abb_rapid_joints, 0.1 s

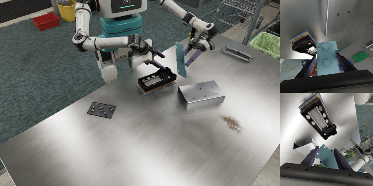R joints 73 23 -68 81 -81 67 -5, 528 56 967, 0 70 -71, -81 42 41, 66. L joints 44 42 -28 79 103 -78 93, 561 178 952, 18 -82 -54, 93 -3 35, 86. Torso joints 352. Base. Camera 1407 -530 1745, -64 32 -70, 44 90 1
T_ROB_R: MoveAbsJ [72.8,23.3,-67.9,80.5,-80.5,66.5,-4.5], vmax, fine, tool0;
T_ROB_R: g_MoveTo 66.4;
T_ROB_L: MoveAbsJ [44.3,42.1,-28.3,79.4,102.6,-78.4,93.4], vmax, fine, tool0;
T_ROB_L: g_MoveTo 85.7;
Set_torso [351.9];
Set_base [0.0,0.0,0.0];

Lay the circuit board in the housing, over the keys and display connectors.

T_ROB_R: MoveAbsJ [70.2,24.5,-65.6,80.8,-76.6,63.0,9.7], vmax, fine, tool0;
T_ROB_R: g_MoveTo 72.4;
T_ROB_L: MoveAbsJ [44.4,40.9,-28.3,78.8,103.9,-78.6,96.0], vmax, fine, tool0;
T_ROB_L: g_MoveTo 77.3;
